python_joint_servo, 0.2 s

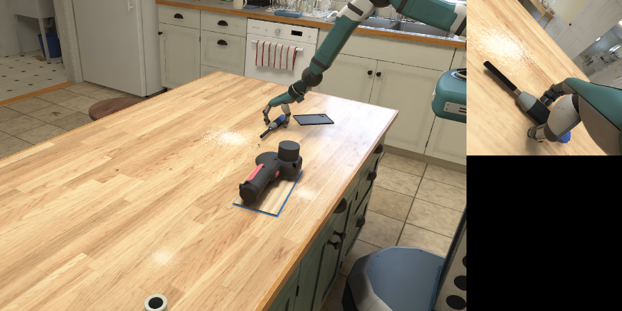R joints -3 65 91 -12 -1, 678 46 19, 0 -1 -100, 100 7 0, 58, tips 15 10 124, 24 83 125, 6 84 125. Torso joints 698. Base. Camera 78 1395 653, 45 -76 -47, -85 -53 4
arm.servo_j([-0.051, 1.126, 1.580, -0.213, -0.023])
arm.gripper.move(0.058)
arm.move_thumb(0.015, 0.010, 0.124)
arm.move_index(0.024, 0.083, 0.125)
arm.move_middle(0.006, 0.084, 0.125)
torso.move(0.698)
base.move(0.000, 0.000, 0.000)

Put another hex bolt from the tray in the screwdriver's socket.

arm.gripper.move(0.059)
arm.move_thumb(0.015, 0.009, 0.124)
arm.move_index(0.024, 0.084, 0.125)
